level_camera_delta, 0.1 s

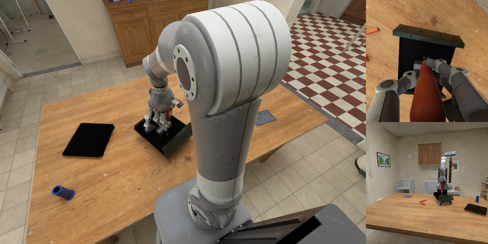R -89 570 469, 0 100 -3, -56 -2 -83, 18, tips 0 -24 175, 30 5 177, 0 17 177, -30 94 176. Base. Camera 776, 0 79 62, 100 0 0

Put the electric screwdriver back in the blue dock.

R501495500500500500485t500522491i500490495m500473487r500500500 B500500500
